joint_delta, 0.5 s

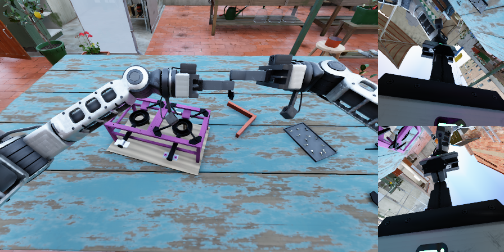R joints 46 57 -48 102 156 -54 -53, 435 -109 265, 2 100 2, -87 0 50, 2. L joints 50 27 -56 102 118 -37 -26, 423 -93 246, 0 -100 -3, 86 1 -51, 2. Torso joints 352. Base. Head 0 50. Camera 117 0 460, 64 0 -77, 0 -100 0

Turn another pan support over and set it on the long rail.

R500500500500500500500518 L499500500500500503501498 B500500500
